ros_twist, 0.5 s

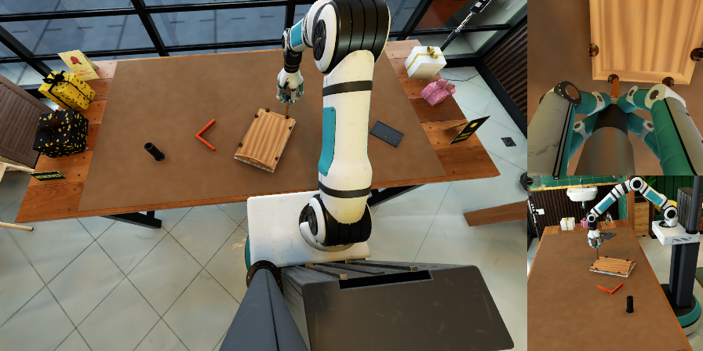R 651 4 149, -7 -3 -100, 98 16 -7, 20, tips 0 -21 143, 17 -6 141, 10 12 140, -10 13 141, -19 -7 143. Base. Camera 1 181 836, 38 -4 -93, -10 -100 0

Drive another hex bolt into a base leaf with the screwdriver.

twist: {linear: {x: 0.002, y: 0.001, z: -0.015}, angular: {x: 0.00, y: 0.00, z: 0.00}}
gripper: {position: 0.005}
thumb: {thumb_x: 0.000, thumb_y: 0.000, thumb_z: 0.000}
index: {index_x: 0.000, index_y: 0.000, index_z: 0.000}
middle: {middle_x: 0.000, middle_y: 0.000, middle_z: 0.000}
ring: {ring_x: 0.000, ring_y: 0.000, ring_z: 0.000}
little: {little_x: 0.000, little_y: 0.000, little_z: 0.000}
cmd_vel: {linear: {x: 0.000, y: 0.000}, angular: {z: 0.000}}
